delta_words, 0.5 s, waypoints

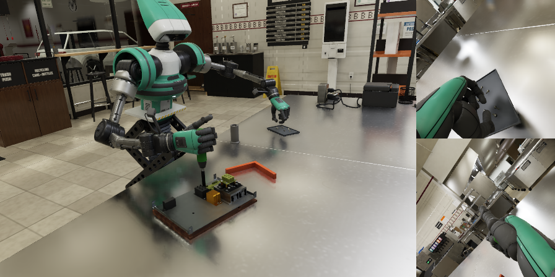R 9 276 891, 87 -5 48, 47 -12 -87, 0, tips 66 95 80, 22 46 77, 5 44 76, -11 41 75, -29 45 75. L 341 453 1496, 0 100 0, -48 0 88, 5, tips 17 -32 106, 18 -61 108, 7 -43 74, -10 -40 66, -21 -39 60. Base. Camera 484, -2 32 95, 100 6 0

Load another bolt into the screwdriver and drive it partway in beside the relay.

R right 1 down 7 tipaway 0t498500500i500500497m500501497r500501498l500500499 L near 1 open 1t500500500i500500500m499500499r500499499l500500500 B500500500
